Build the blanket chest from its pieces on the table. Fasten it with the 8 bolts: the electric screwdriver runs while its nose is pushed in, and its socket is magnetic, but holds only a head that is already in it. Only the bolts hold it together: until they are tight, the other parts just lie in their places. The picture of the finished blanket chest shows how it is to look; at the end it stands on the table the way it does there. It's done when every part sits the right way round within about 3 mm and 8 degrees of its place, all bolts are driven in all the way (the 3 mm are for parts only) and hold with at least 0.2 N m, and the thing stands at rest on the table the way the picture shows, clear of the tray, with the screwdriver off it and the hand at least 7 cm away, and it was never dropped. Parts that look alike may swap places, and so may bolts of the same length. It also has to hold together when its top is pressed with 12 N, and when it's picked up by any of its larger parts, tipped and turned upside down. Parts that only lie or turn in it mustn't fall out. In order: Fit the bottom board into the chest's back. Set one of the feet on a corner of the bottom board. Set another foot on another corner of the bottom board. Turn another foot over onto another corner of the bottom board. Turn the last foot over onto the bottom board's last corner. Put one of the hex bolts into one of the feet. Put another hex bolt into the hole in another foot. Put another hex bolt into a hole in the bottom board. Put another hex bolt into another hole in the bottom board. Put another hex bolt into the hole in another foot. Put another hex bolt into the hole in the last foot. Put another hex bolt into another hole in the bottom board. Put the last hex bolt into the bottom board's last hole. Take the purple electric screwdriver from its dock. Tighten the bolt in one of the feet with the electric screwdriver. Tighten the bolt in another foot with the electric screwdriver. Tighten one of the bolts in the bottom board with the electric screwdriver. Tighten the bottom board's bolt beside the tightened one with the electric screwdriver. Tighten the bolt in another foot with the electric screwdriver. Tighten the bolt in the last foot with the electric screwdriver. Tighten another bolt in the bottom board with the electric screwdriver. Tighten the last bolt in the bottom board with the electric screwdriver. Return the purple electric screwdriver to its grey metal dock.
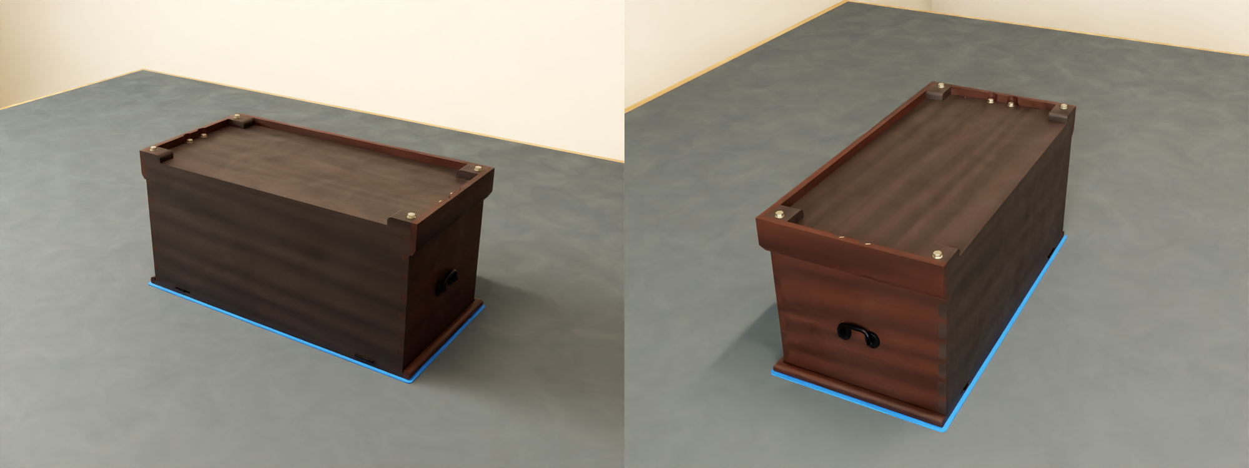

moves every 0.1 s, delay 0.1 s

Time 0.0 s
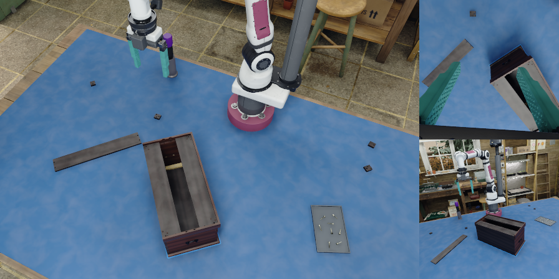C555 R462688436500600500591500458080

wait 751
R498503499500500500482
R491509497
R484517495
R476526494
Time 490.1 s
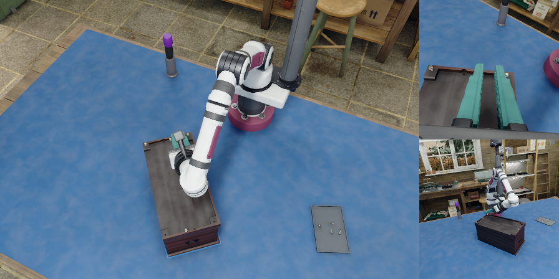C555 R481722404476546586596499527015

R547505478498502499500
R547508478495503498500
R546510477492504498500
R546512477490505497500
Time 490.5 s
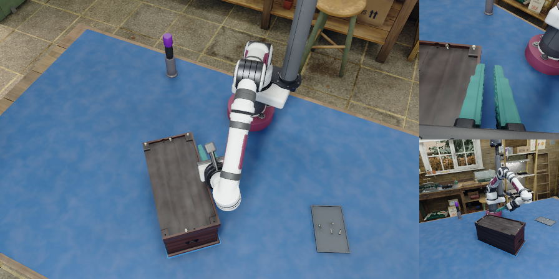C555 R504724393478551583597499525012

R547512477489505497500
R548512476488505497500
R548513476487505497500
R547515476487506498500
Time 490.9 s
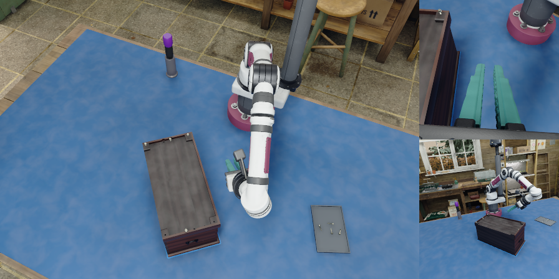C555 R521728385484562577598500520012

R547516475488506498500
R547516475488505497500
R547517475487505497500
R546518476487505498500
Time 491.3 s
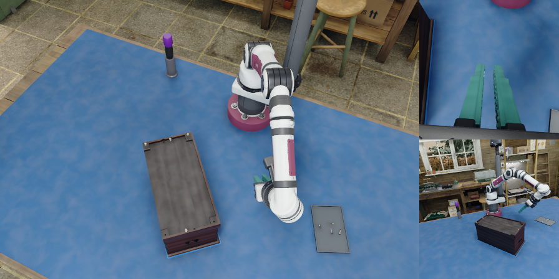C555 R544735373491576564599500513012

R545518477487505498500
R545519477487505498500
R545520476486506499500
R545520476486506499500
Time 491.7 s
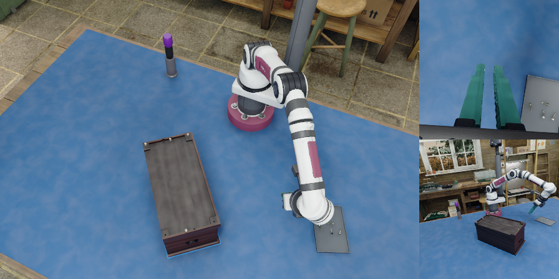C555 R560742365496585552600500508012

R545520478486505499500
R543520478486505499500
R541519478486505499500
R536519480488504499500
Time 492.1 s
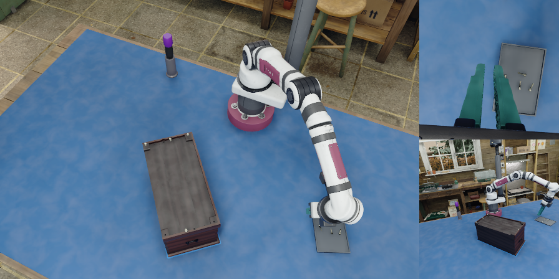C555 R581751354499594534600501500012

R531520482490504499500
R523521486493503499500
R517521490496501499500
R510518494
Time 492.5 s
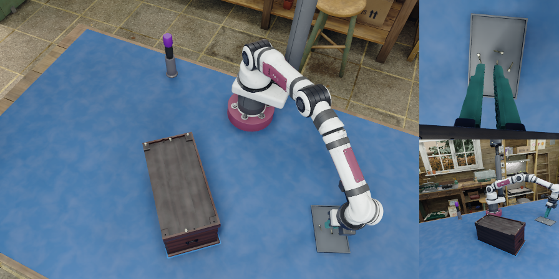C555 R592760348500597523600501495012

R504515498
R501510499
hold
R500501500499501500500
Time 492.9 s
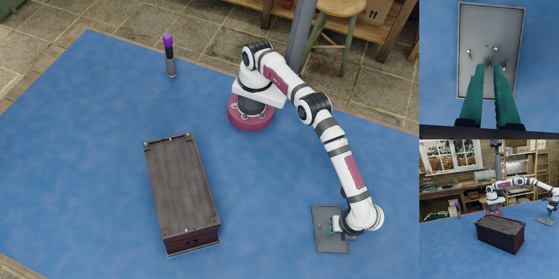C555 R594765347500598522600501496012

R500500500
hold
hold
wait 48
R500503500
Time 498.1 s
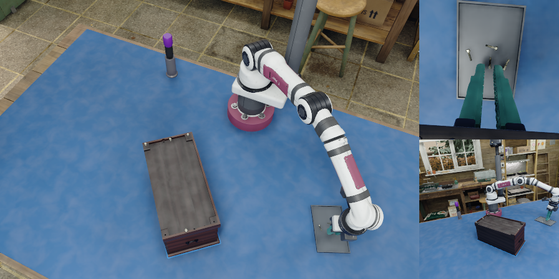C555 R594765347501598521600501495012

R500506500
R500507500
R500506500
R500505500
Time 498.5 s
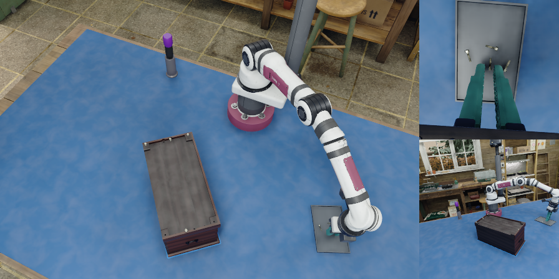C555 R594768347501598521600501495012

R500504500
hold
R501501500
R501501500
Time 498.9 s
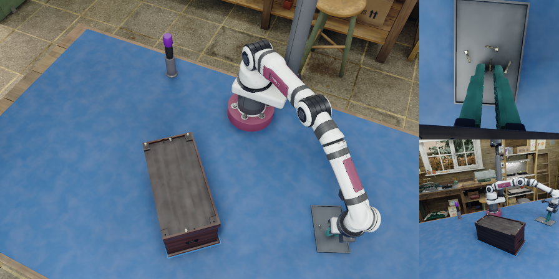C555 R594769347501598521600501495012

R500501500
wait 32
R500501500500500500488
hold
R500500499
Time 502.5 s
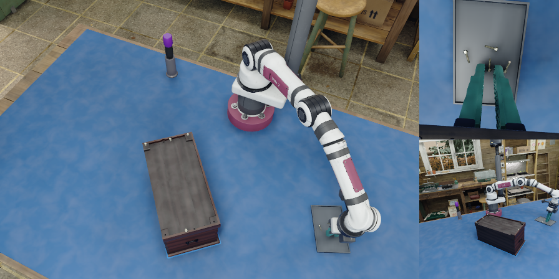C555 R594769347501598521600500495007

hold
hold
hold
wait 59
R500495500
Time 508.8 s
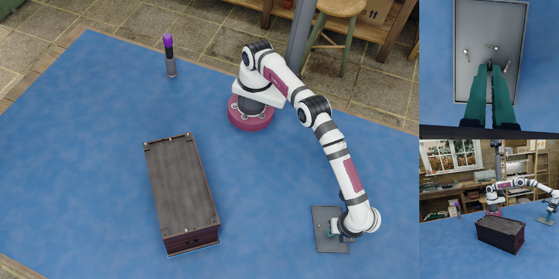C555 R594769347501598521600500495006

R499486500
R491476499497502502500
R478469499493504504500
R468468500488507507500
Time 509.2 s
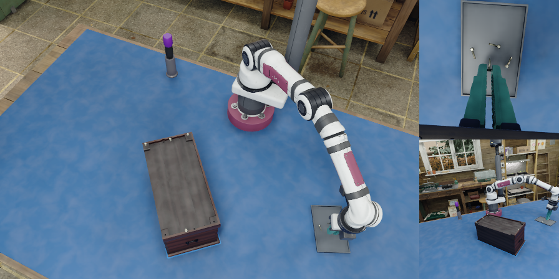C555 R590760346499599516600502492006

R461470499483510511500
R457471497480512512500
R455471496480512512500
R454473498480513512500
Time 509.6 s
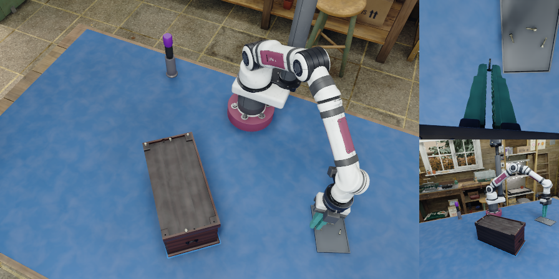C555 R572747345485598489596512474006

R453475500480513513500
R453476499481512513500
R453476497482511512500
R453477497481511512500
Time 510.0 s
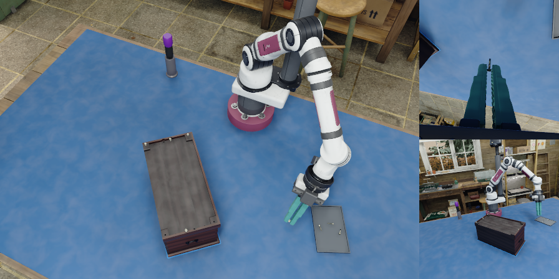C555 R551737344466588466587516453006

R452478497480512512500
R452479496480513512500
R452479495480513512500
R452480495479512512500
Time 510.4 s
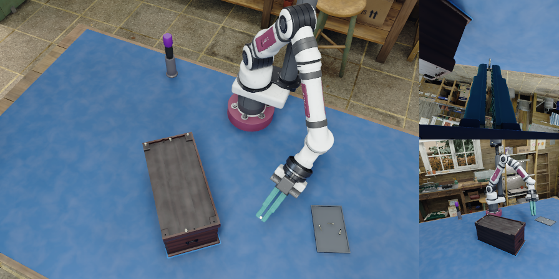C555 R531727343445568451575513435006

R453483496479512512500
R456487497481512512500
R461490498483510510500
R468496499487507508500
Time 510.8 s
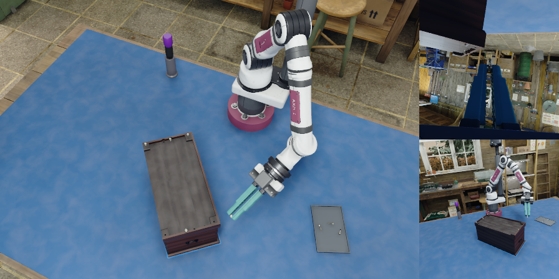C555 R512721341429544446562503421006

R475504500492505505500
R484509500496503503500
R493511500
R498508500
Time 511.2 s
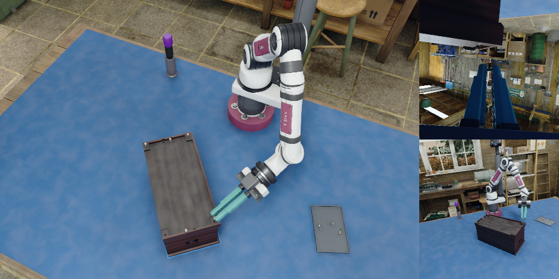C555 R505724341424536446558500418006

R500504500
hold
hold
hold
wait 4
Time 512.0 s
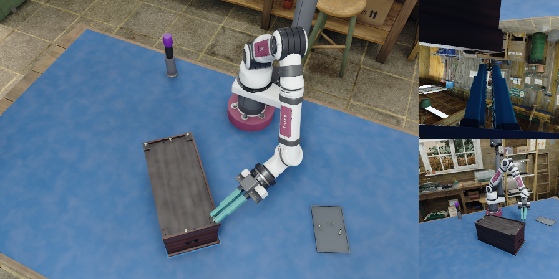C555 R505725341424536446558500419006

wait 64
R500501500
R501502501
R501504501
R500504500
R500504500
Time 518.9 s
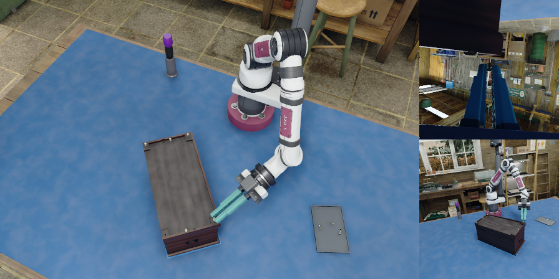C555 R505726341424536446558500418006

R500503500
R500502500
R500501500
R500501500
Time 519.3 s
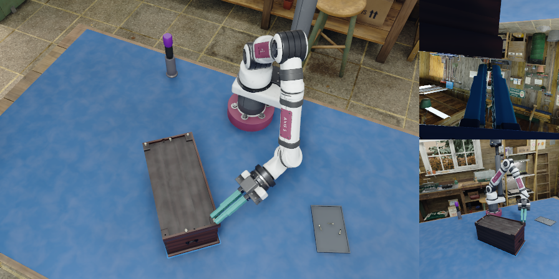C555 R505727341424536446558500418006

hold
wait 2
R501500500
hold
R500501500
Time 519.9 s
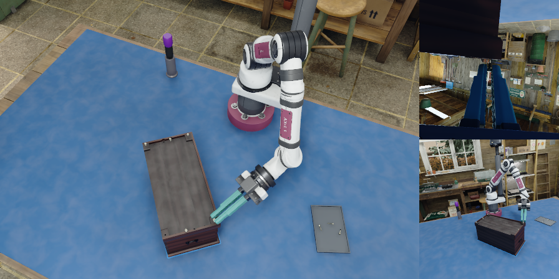C555 R505727341424536446558500418006

hold
R499501500
hold
hold
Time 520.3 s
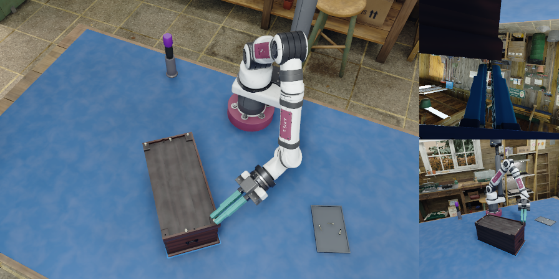C555 R505728341424536446558500419006

R500500499
hold
R501501500
hold
hold
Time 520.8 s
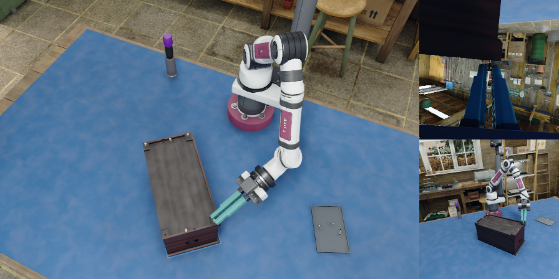C555 R505728341424536446558500419006

hold
hold
hold
hold
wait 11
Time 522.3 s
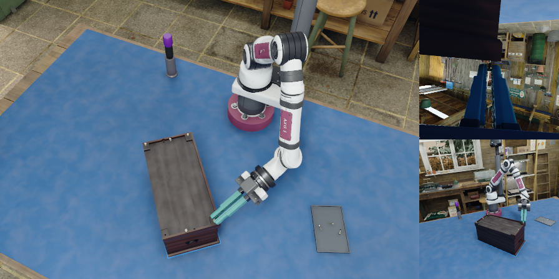C555 R505728341424536446558500419006

hold
hold
hold
hold
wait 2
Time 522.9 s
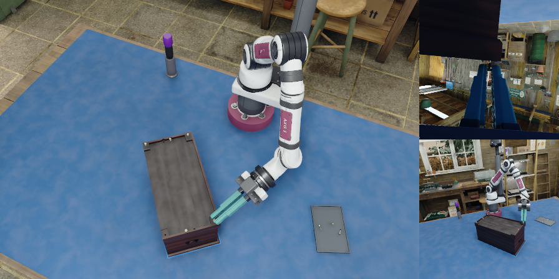C555 R505728341424536446558500419006

hold
hold
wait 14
R500501500
R500502500500500500514
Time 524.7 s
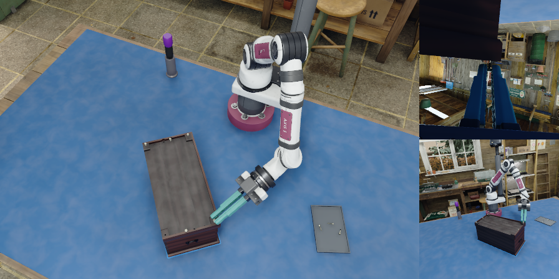C555 R505728341424536446558500419006

R500501500500500500507
hold
hold
hold
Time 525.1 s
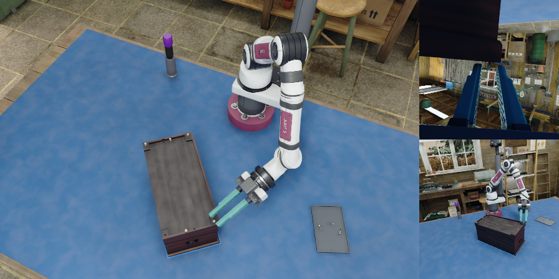C555 R505728341424536446558500419014

hold
hold
hold
hold
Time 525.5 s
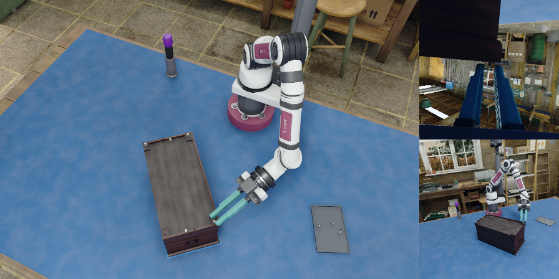C555 R505728341424536446558500419013

hold
hold
hold
hold
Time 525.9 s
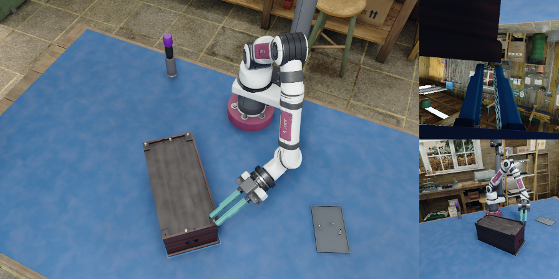C555 R505728341424536446558500419013

hold
hold
hold
hold
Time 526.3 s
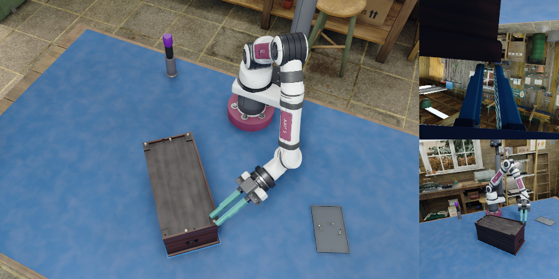C555 R505728341424536446558500419013

hold
hold
hold
hold
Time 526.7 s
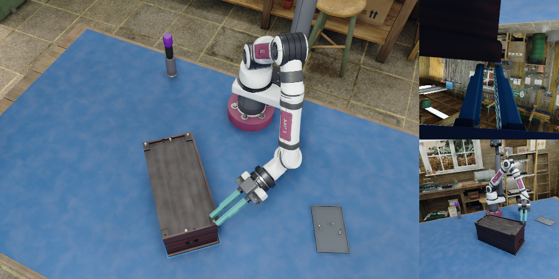C555 R505728341424536446558500419013

hold
hold
hold
hold
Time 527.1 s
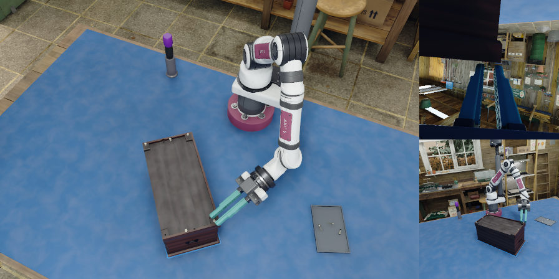C555 R505728341424536446558500419013

hold
hold
hold
hold
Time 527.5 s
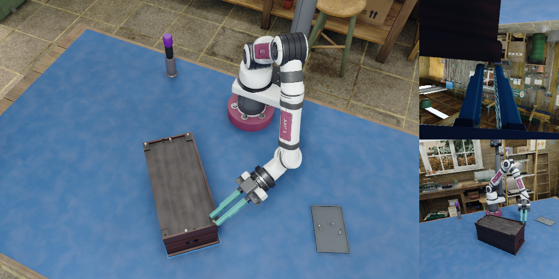C555 R505728341424536446558500419013

hold
hold
hold
hold
